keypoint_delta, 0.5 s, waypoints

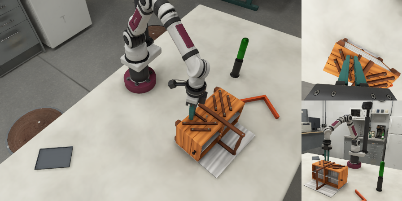R 116 749 527, 0 100 0, 39 0 92, 12. Camera 921, -5 78 63, 100 6 0

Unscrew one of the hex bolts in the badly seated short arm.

R501500499482500520517500481
